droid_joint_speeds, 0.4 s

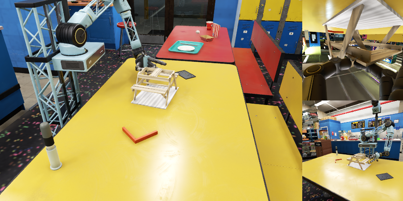R joints -73 62 -24 119 -49 66 75, 494 151 120, 40 -90 -15, 91 41 0, 4, tips 0 -14 158, 30 124 158, 0 13 160, -30 123 158. Torso joints 509. Base. Camera 729 -1325 729, -13 86 -49, 99 14 -1

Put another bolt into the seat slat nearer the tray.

[-0.01, -0.02, -0.01, 0.01, 0.00, 0.01, -0.01, 0.97, 0.000, 0.000, 0.000, 0.000, 0.000, 0.000, 0.000, 0.000, 0.000, 0.000, 0.002, -0.002, 0.000, 0.000, 0.000, 0.000]
